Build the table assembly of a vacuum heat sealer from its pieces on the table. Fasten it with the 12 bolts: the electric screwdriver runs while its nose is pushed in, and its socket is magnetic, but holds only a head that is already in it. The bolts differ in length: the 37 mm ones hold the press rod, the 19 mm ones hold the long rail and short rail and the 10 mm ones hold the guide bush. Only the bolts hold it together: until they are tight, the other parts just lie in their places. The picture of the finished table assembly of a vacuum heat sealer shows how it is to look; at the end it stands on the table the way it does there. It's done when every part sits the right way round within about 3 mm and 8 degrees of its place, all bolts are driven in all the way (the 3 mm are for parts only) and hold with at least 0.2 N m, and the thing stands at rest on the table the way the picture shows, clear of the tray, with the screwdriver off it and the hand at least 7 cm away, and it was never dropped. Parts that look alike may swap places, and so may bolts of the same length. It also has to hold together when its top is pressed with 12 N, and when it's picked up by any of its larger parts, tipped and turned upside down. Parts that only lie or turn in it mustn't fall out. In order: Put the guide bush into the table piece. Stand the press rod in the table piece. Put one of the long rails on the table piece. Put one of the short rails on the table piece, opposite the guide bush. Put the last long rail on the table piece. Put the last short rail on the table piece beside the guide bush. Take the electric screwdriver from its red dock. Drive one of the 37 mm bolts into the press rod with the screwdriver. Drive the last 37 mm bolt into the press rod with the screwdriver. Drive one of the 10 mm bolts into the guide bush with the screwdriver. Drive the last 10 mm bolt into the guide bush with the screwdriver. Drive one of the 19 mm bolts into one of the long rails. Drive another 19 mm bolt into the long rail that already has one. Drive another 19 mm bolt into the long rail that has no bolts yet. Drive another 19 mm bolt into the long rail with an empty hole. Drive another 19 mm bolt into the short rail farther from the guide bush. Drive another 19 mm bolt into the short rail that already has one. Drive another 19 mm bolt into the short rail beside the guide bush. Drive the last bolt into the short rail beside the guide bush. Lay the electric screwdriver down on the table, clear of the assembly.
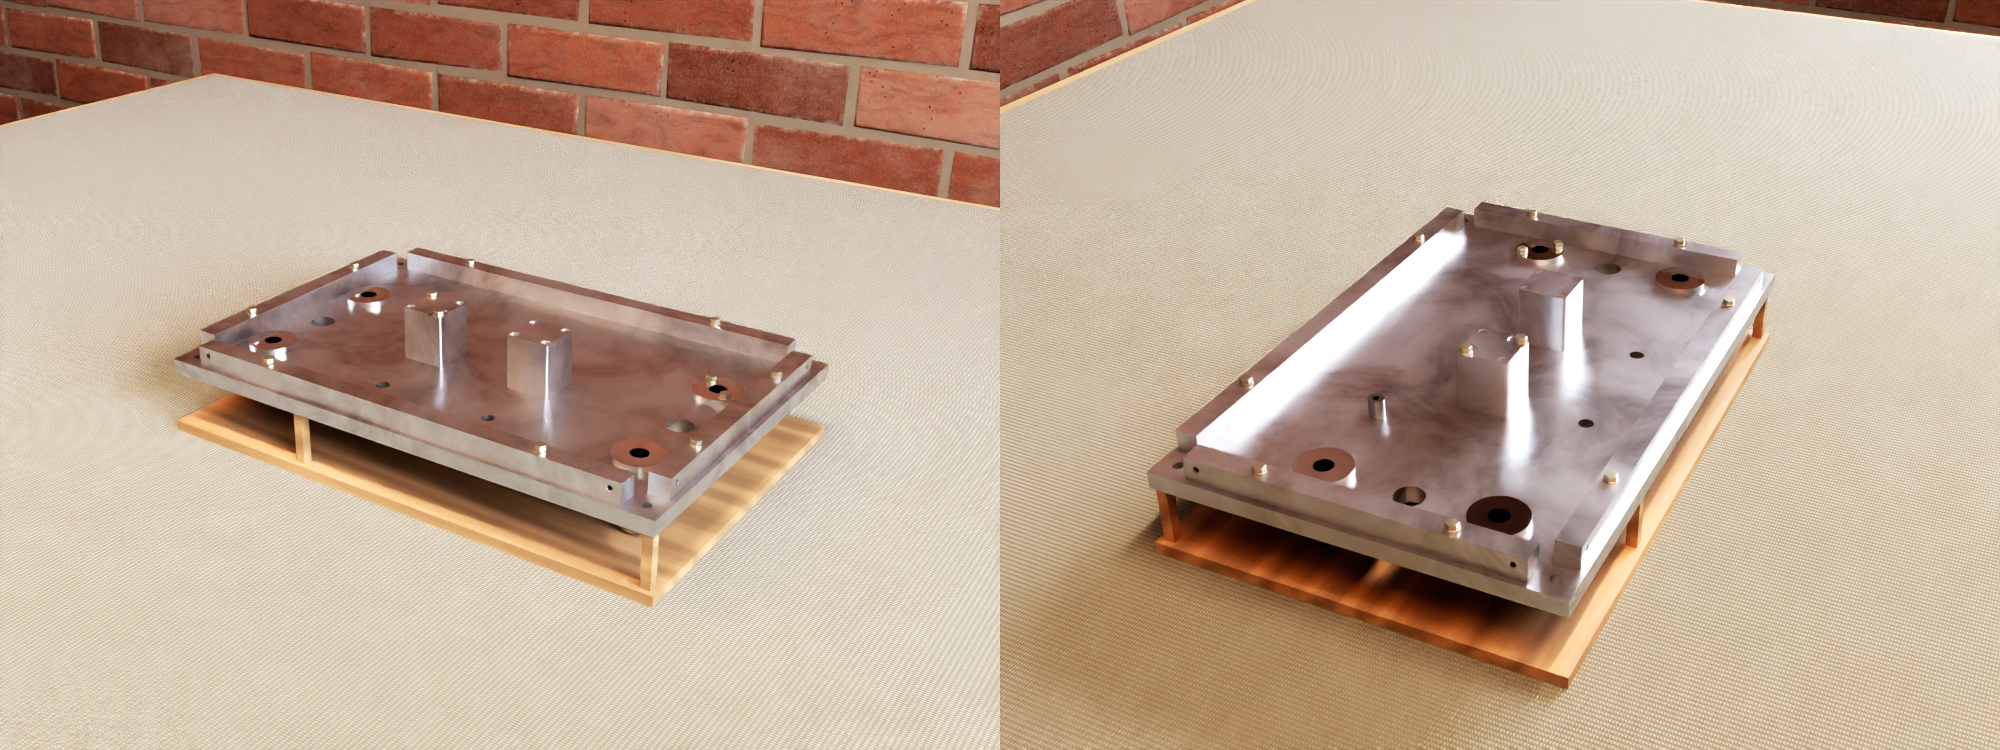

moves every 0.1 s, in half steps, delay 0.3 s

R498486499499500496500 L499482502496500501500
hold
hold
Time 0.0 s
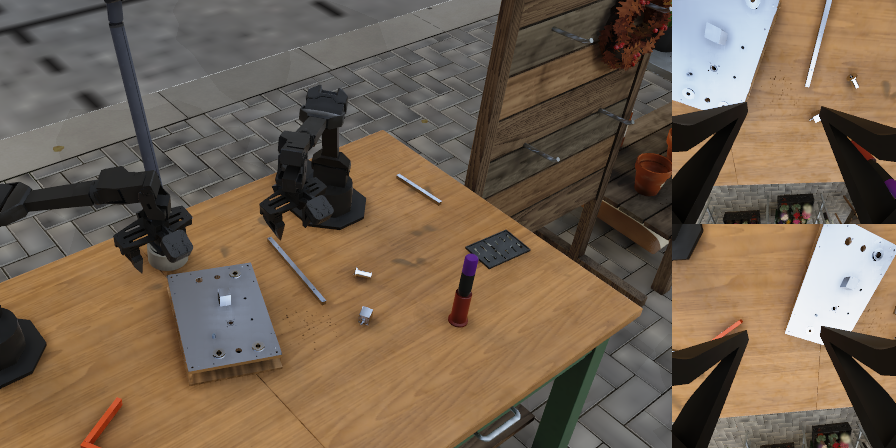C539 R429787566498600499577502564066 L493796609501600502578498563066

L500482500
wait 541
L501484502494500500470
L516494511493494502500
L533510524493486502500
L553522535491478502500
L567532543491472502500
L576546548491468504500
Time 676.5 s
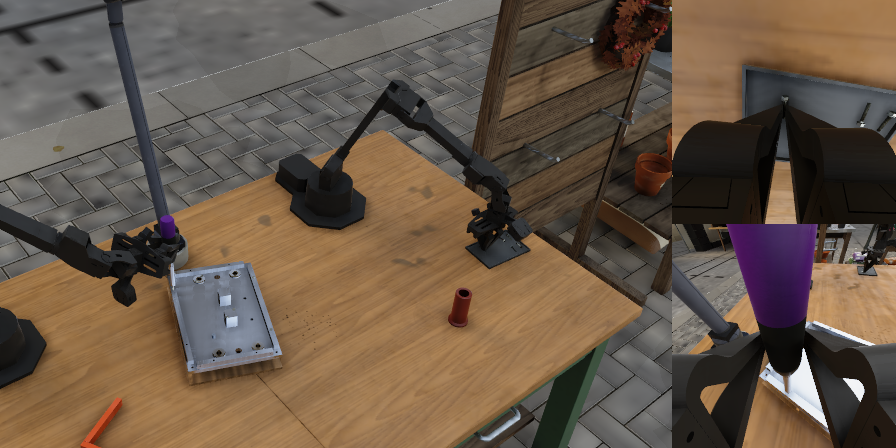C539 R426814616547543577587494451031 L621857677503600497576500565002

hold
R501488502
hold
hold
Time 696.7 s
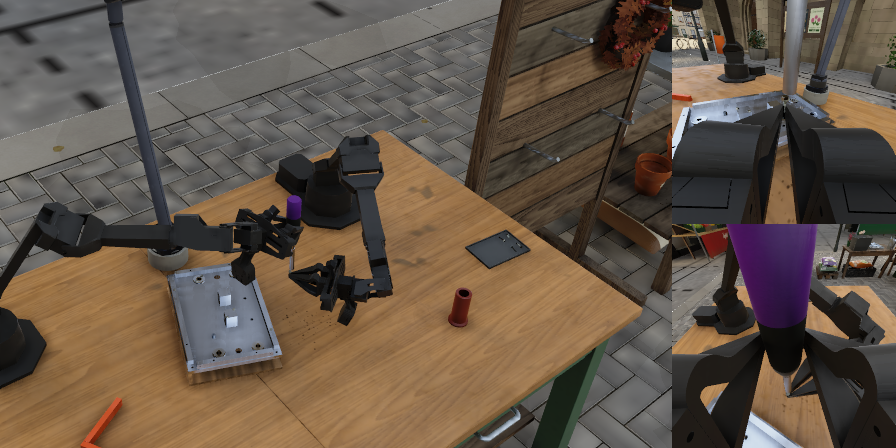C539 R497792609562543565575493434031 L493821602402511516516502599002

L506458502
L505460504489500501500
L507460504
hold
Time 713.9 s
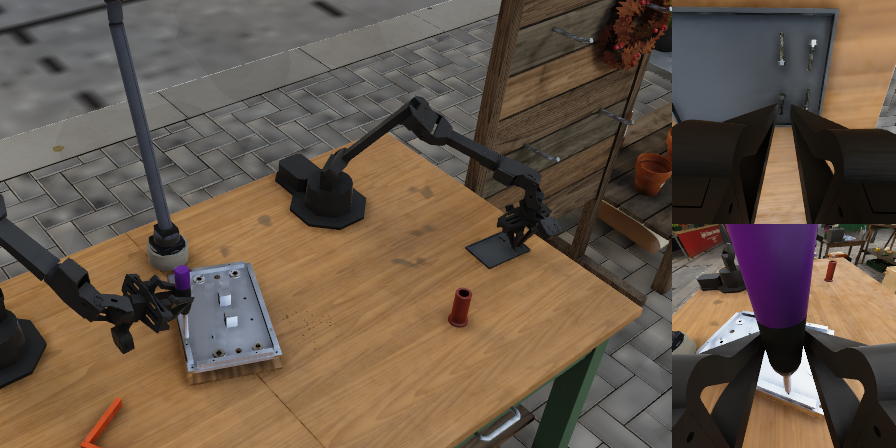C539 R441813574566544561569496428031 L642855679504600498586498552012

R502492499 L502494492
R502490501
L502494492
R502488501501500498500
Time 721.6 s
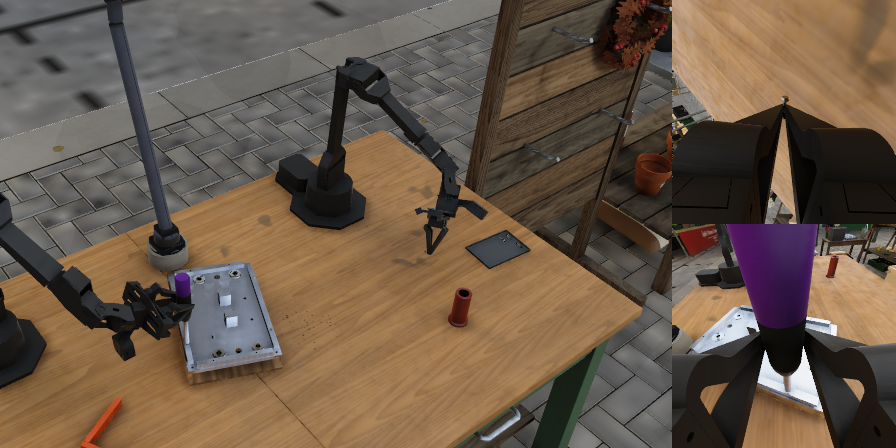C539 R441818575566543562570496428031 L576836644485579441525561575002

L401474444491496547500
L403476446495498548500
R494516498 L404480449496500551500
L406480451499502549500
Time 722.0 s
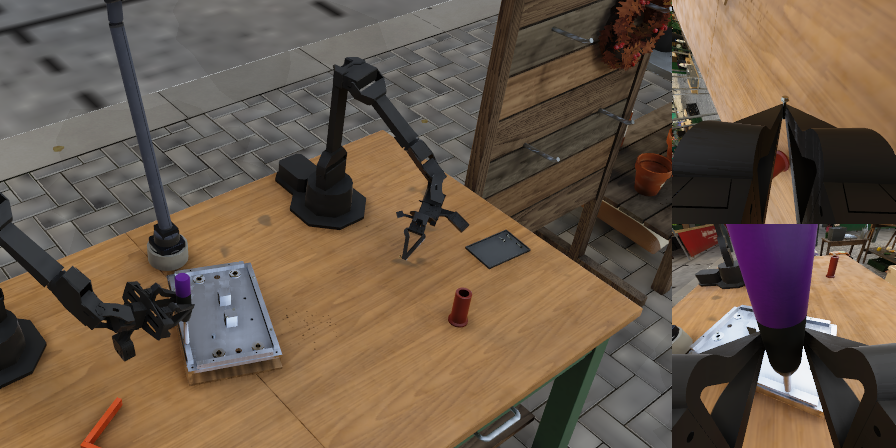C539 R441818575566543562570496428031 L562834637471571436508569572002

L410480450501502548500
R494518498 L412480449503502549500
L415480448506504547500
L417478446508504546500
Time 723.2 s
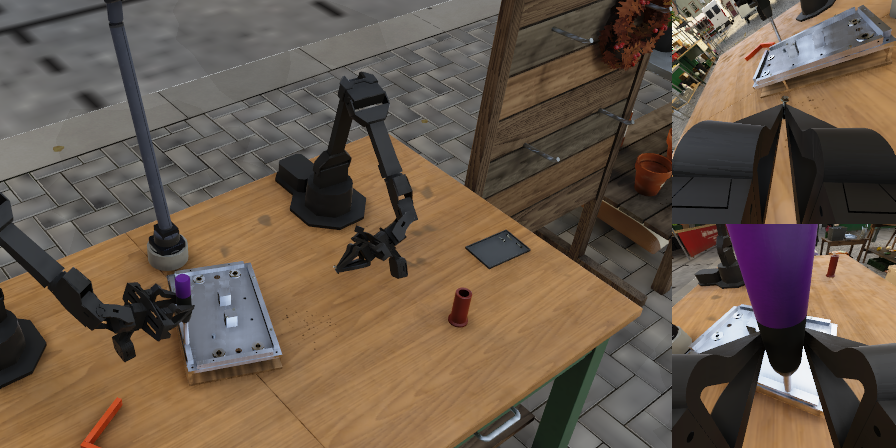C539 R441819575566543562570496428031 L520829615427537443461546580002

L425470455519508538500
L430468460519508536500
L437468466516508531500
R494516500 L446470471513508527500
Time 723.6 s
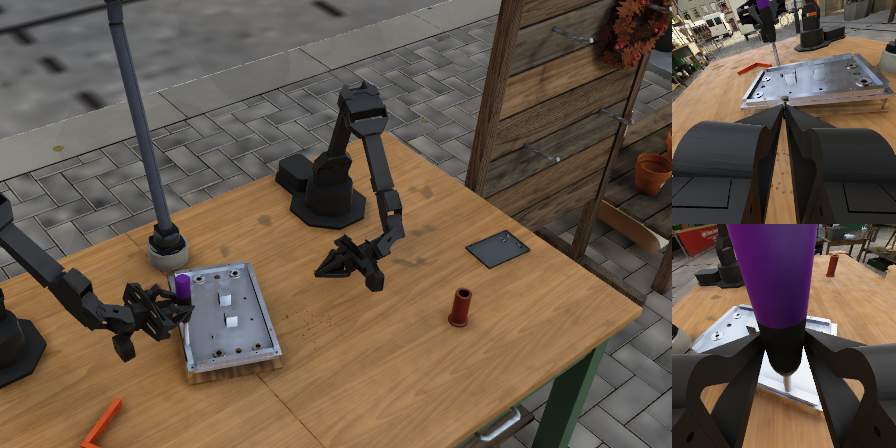C539 R441819575566543562570496428031 L508827609417526450456526586002

L457474476509506521500
R494518500 L470476481506504516500
L481480485
R494516500 L491480489500502506500
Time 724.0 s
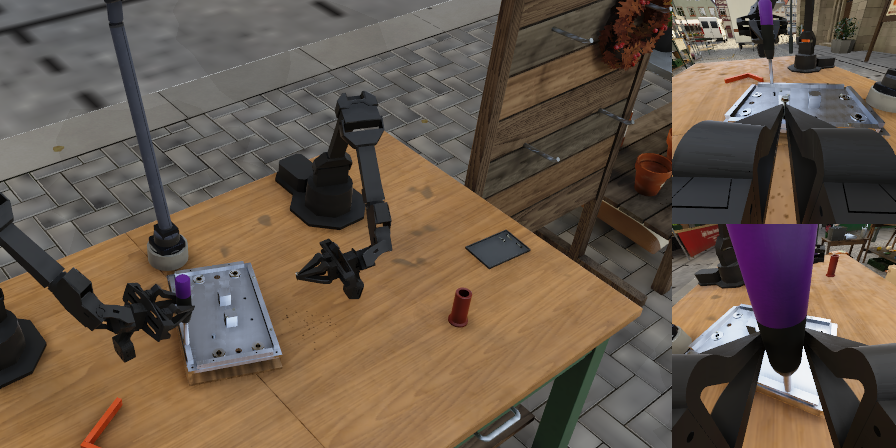C539 R441819575566543562570496428031 L497825604412516456457507590002

hold
hold
L498484493
hold
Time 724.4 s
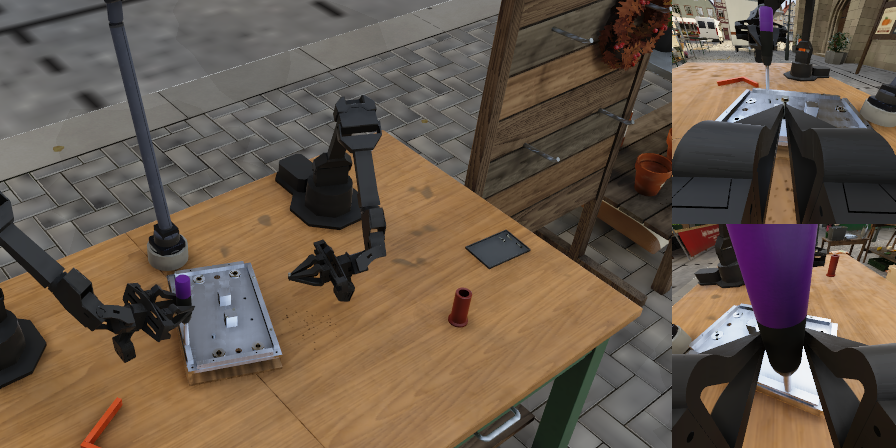C539 R441819575566543562570496429031 L494824602410513458458501591002

hold
hold
hold
hold
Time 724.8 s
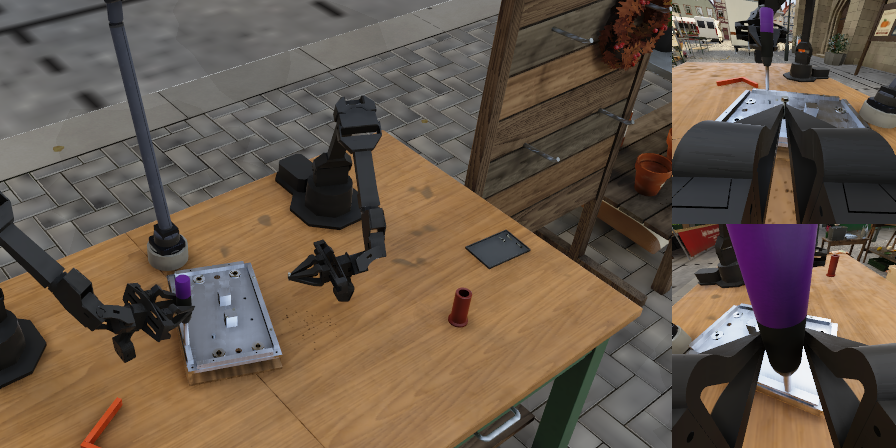C539 R441819575566543562570496429031 L494824602410512459458500591002

hold
hold
R494514500
hold
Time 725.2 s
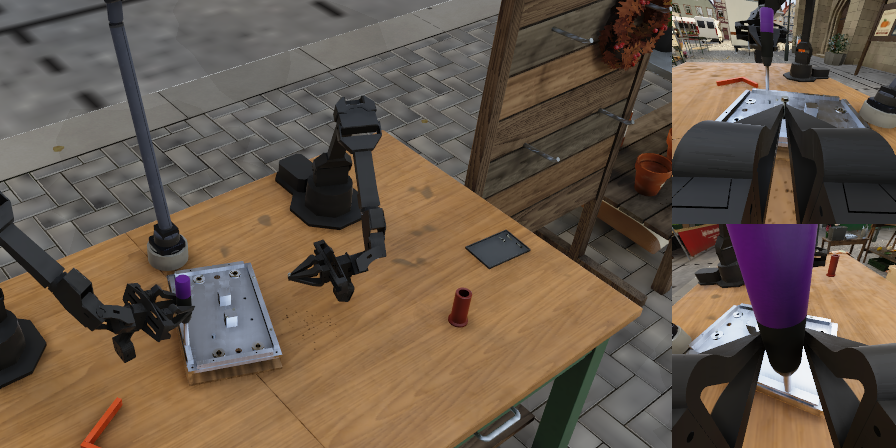C539 R441819575566543562570496429031 L494824602410512459458500591002

hold
hold
hold
hold
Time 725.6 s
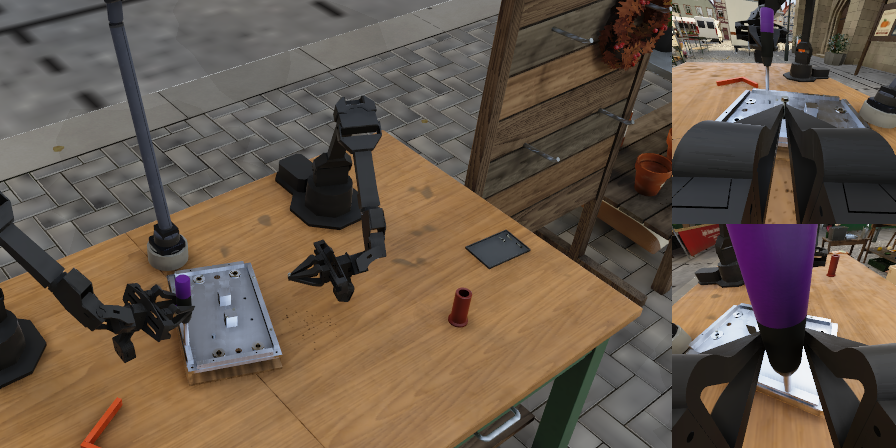C539 R441819575566543562570496429031 L494824602410512459458500591002

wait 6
R494510500
R496498499498500499500
R501484496499502498500
R505470495500502494500
R510460494498502491500
R510456494
R509446496
R509434496
R507422498
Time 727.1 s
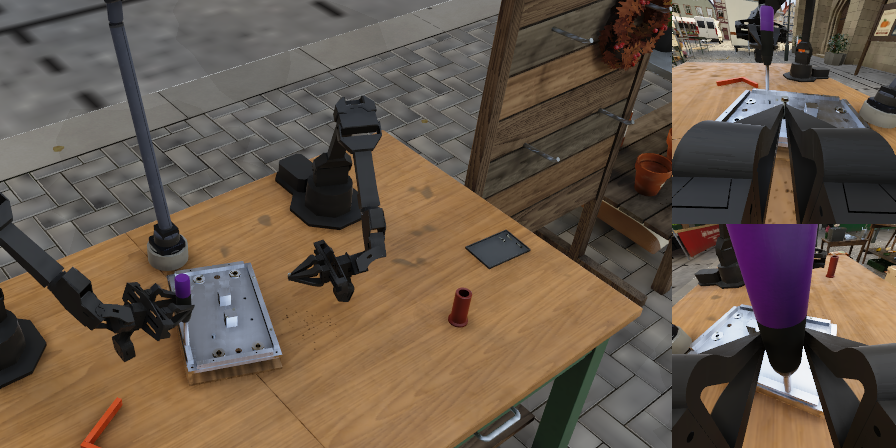C539 R441819575566543562570496428031 L494824602410512459458500591002

R508418502
R507422504
R507434504
hold
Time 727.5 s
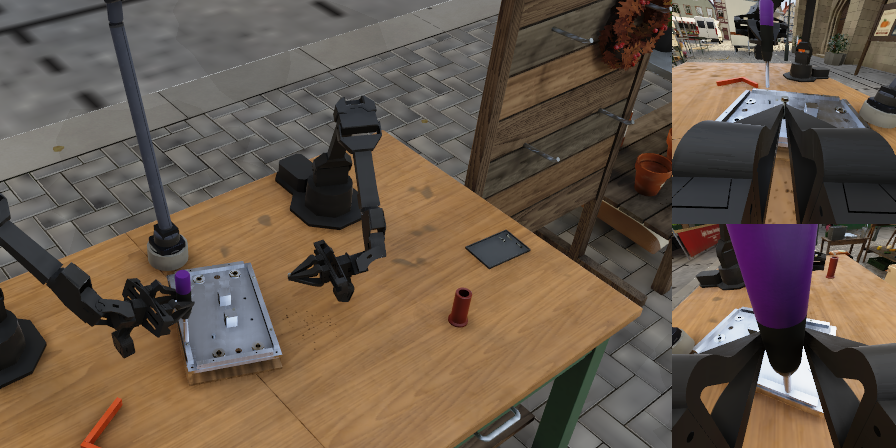C539 R441815575566544561569496428031 L494824602410512459458500591002

hold
hold
hold
hold
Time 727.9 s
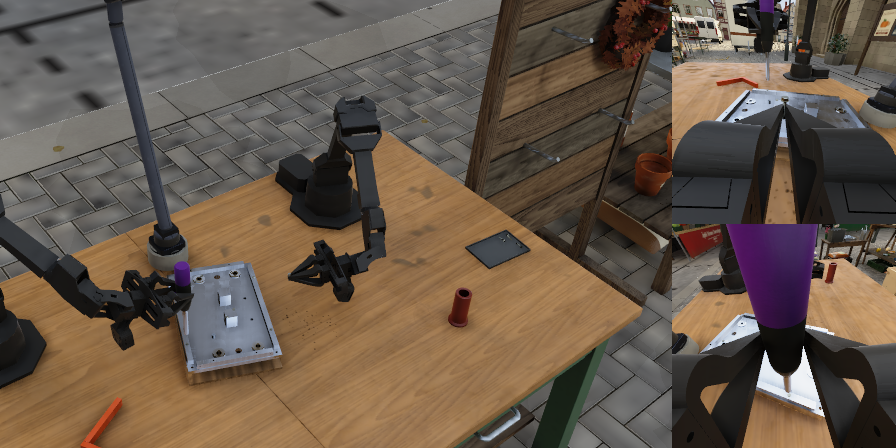C539 R442811575566544561569496428031 L494824602410512459458500591002

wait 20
R505460504
hold
hold
R511456507 L497484495496502501500
R525448513499498489500 L497484495496510499500
R543438524499496489500 L495484495497518497500
R563436536498494491500 L495486495497526497500
R577444546500494494500 L495486495497532497500
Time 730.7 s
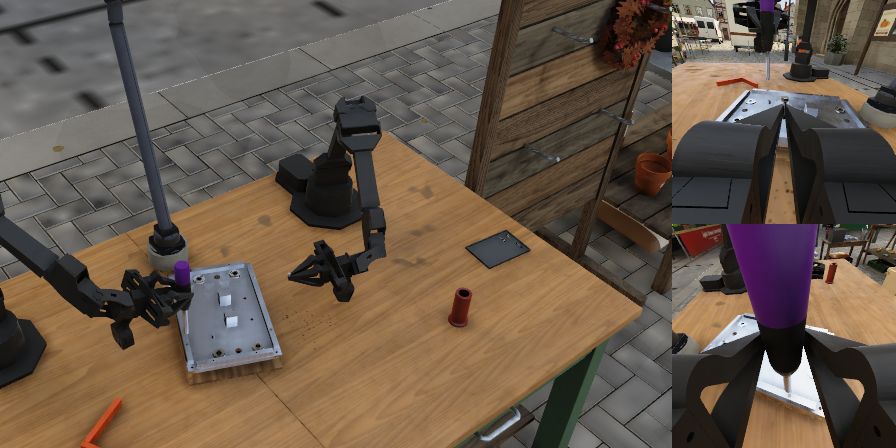C539 R442810575566544561569496428031 L494824602410512459458500591002

R590444556500494494500 L495488495497536497500
R599440562500494492500 L495486496496536499500
R604434568500494492500 L495486496496534501500
R605430570500494492500 L495486496495530503500
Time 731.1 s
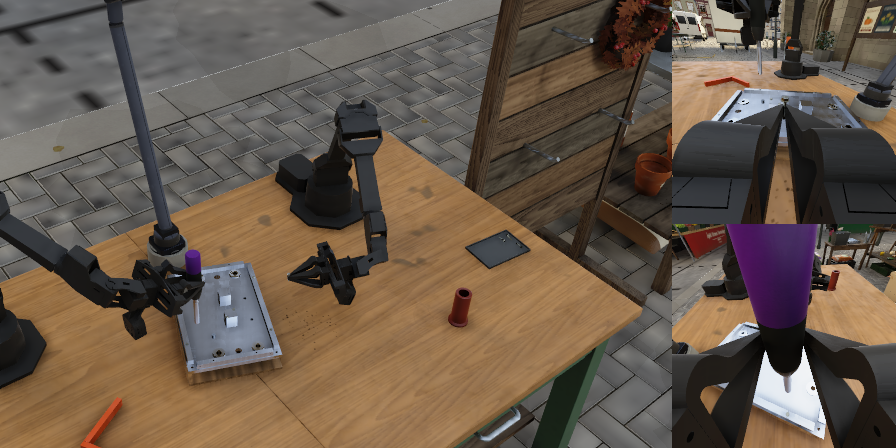C539 R450805580565544562571495430031 L493824602405514471471500596002

R607428571499494489500 L495486496495526503500
R607428573 L495486496495520503500
R605428570501496490500 L495486496495514503500
R601428569501496490500
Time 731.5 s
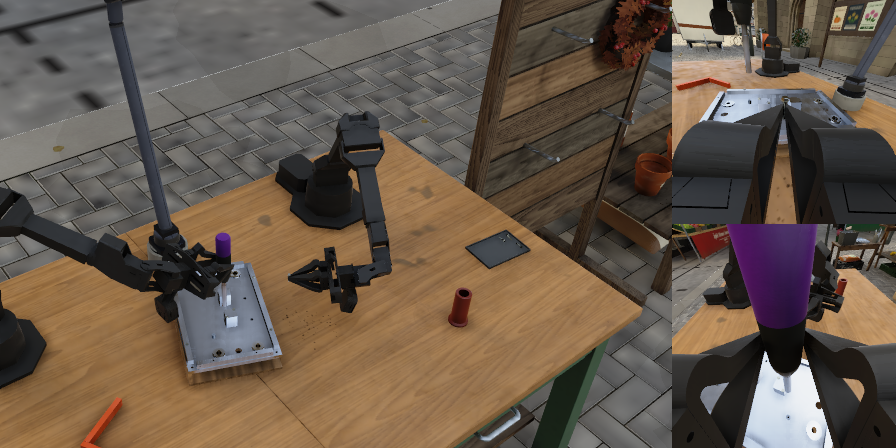C539 R463800588563544564573495432031 L493824602402514486486500599002

R596430566
R589434560 L497484495
R577440552
R563448544
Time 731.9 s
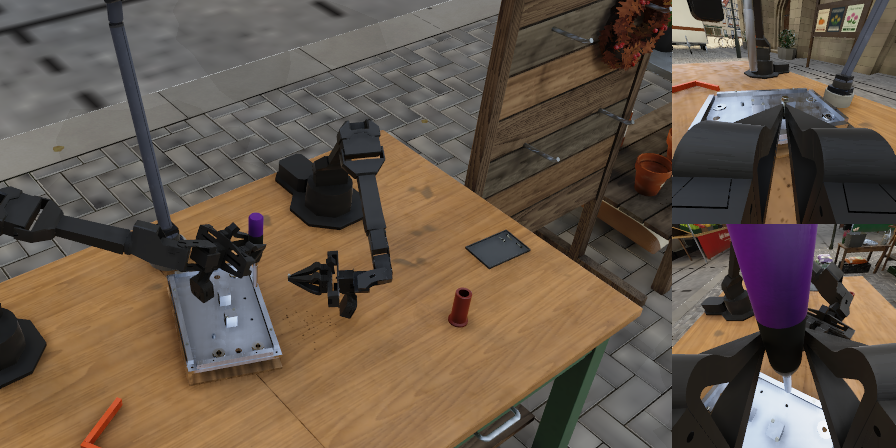C539 R479794599562544565574495433031 L493824602401512494494501600002

R545456533
R531462523
R519464515501498488500
R509462511
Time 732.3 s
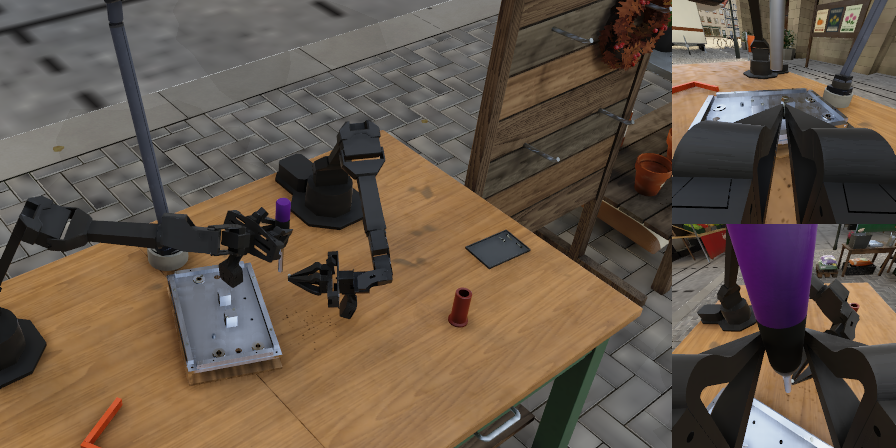C539 R493791607562544565575494434031 L493824601401512495495501600002

hold
hold
hold
hold
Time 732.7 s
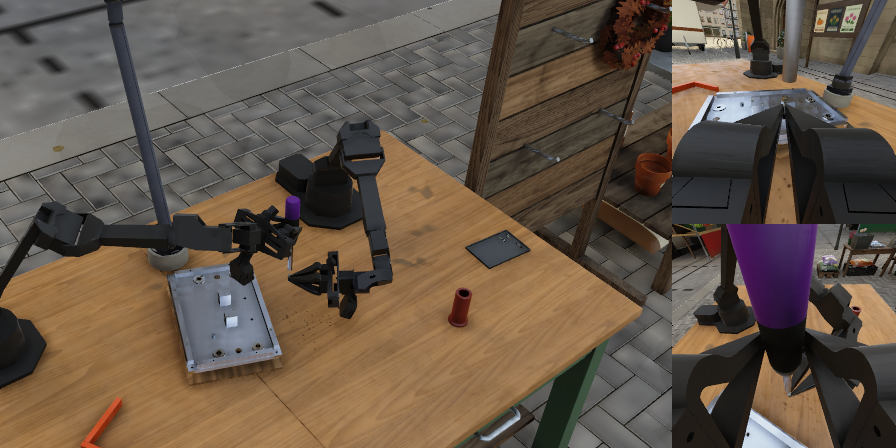C539 R496792609561544565575493434031 L493824601401512495495501600002

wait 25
L501478496494498500500
L505470497492494500500
L505460495
L508452494489494501500
L507448496491496502500
L506454502
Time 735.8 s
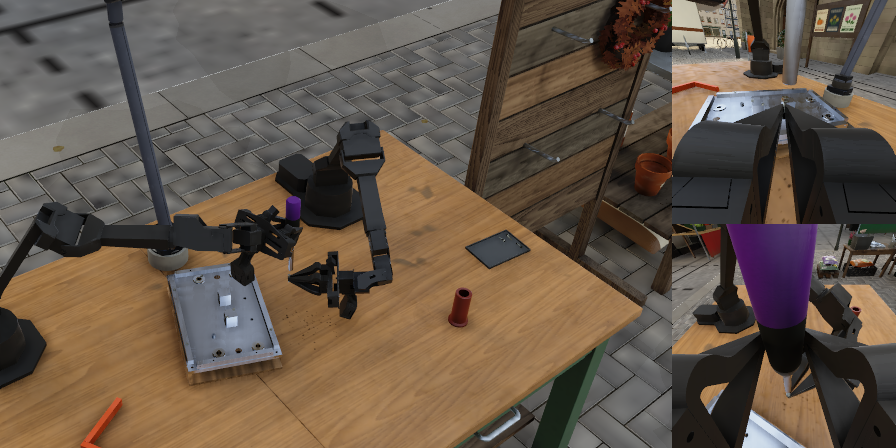C539 R496792609562544565575493434031 L493824601401512494494501600002

L505458505496498501500
L505460505
L503460503494498500500
L504460501
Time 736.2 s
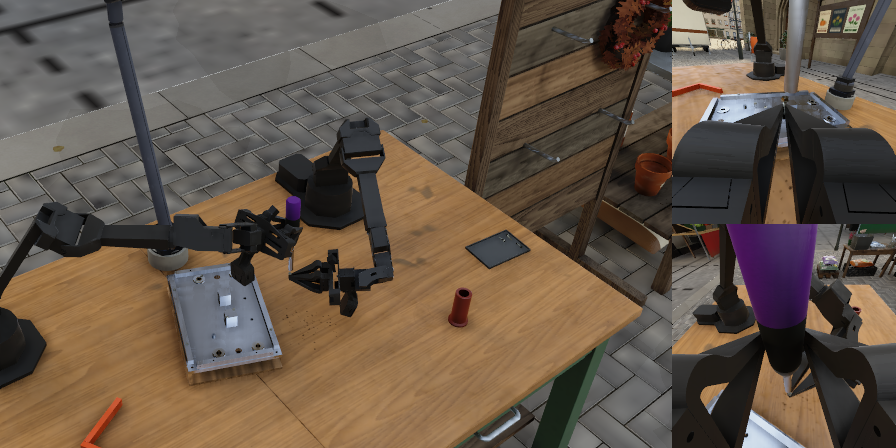C539 R496792609562544565575493434031 L493822601401511492492501600002

L504460501491498502500
hold
L504464501489498501500
L504464501490500499500
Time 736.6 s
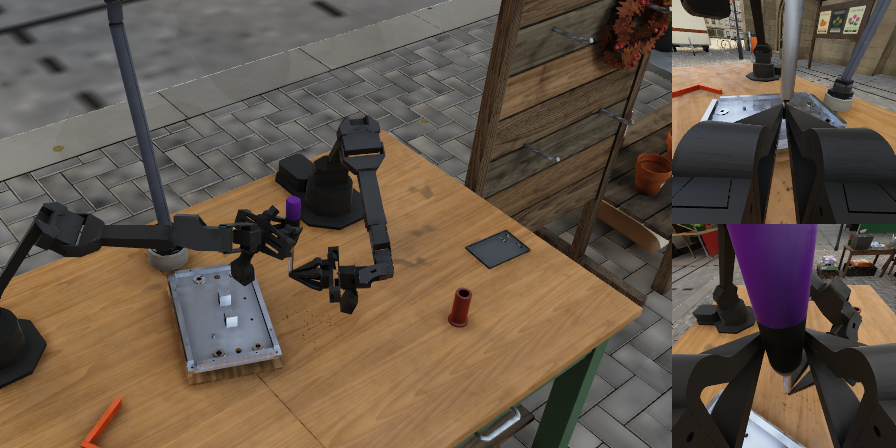C539 R496792609562544565575493434031 L493821602401511492492501600002

L503466503
hold
L502460499
L501454496489498501500
L502452494
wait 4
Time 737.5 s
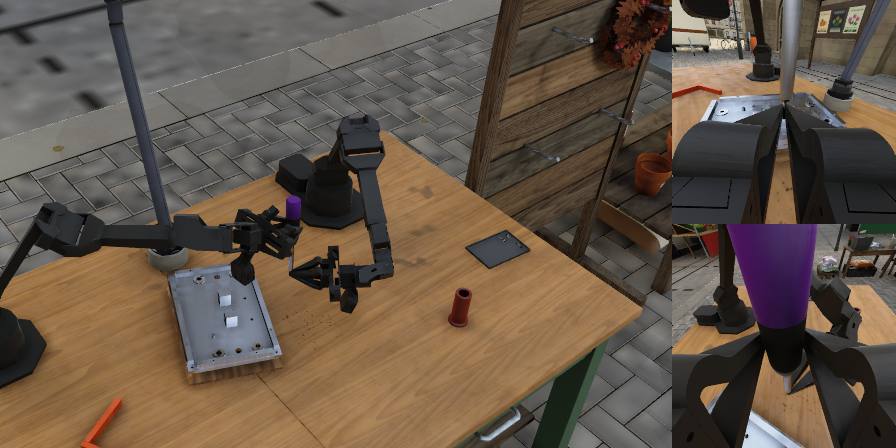C539 R496792609562544566575493434031 L493820602401511492492501600002

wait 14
R498460506
hold
hold
hold
hold
hold
hold
hold
hold
L503460497
L506464502492498500500
L508466502
hold
L508466502
L508466502
L504460499489500501500
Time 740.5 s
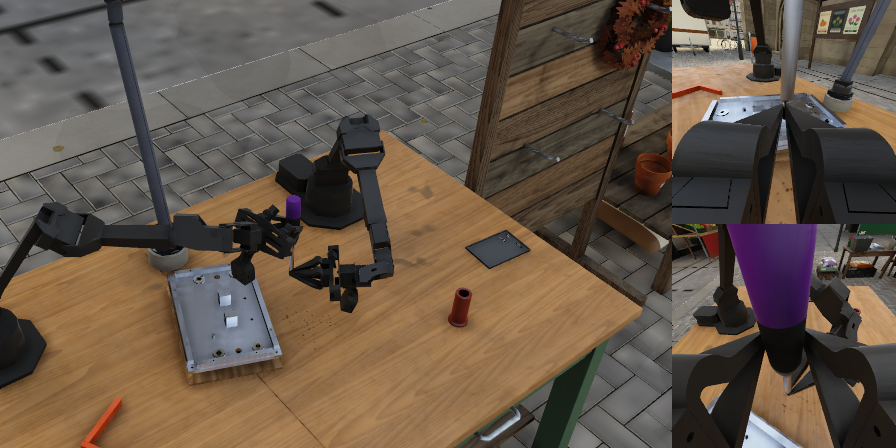C539 R496792609562543566575493434031 L493820602401511492492501600002

L501452496
L499450496487500501500
hold
hold
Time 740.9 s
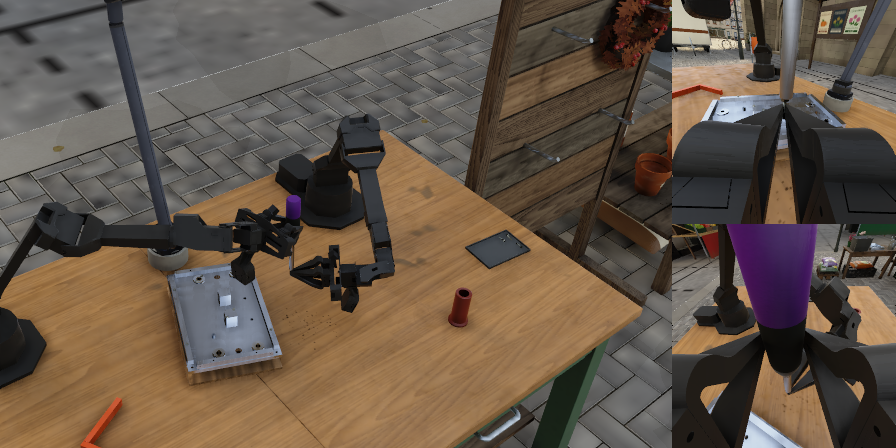C539 R496792609562543566575493434031 L494820602401511492492501600002

hold
hold
hold
hold
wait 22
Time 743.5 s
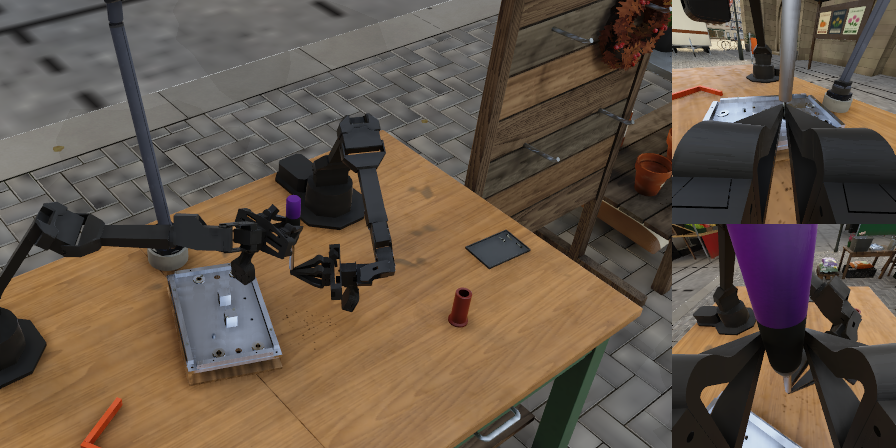C539 R496791609562543566575492434031 L494819602401511492492501600002

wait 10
L499456496489498501514
L499456496489498501510
hold
hold
hold
hold
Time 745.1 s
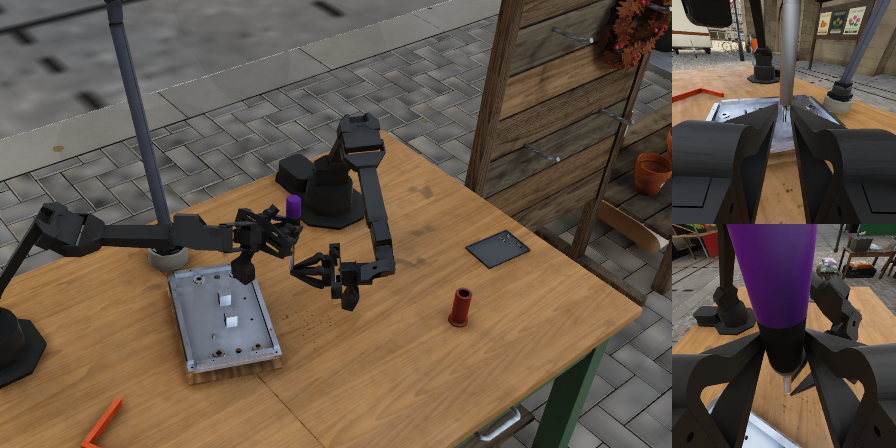C539 R496791609562543566575492434031 L494818602401511492492502600012

hold
R485458496 L518468503492498498500
R467454483503500490500 L545474510497496495500
R455452459503504488500 L575480523501492488500
R450436432504508485500 L597486533505486483500
R453436408504512485500 L608492546508480477500
